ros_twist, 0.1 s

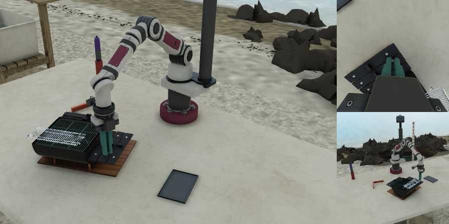R 496 84 107, 0 0 -100, 97 -25 0, 7. Camera 1178 902 839, -68 -55 -49, -64 77 1

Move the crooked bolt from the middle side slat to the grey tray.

twist: {linear: {x: -0.056, y: 0.193, z: -0.008}, angular: {x: 0.00, y: -0.01, z: 0.39}}
gripper: {position: 0.008}
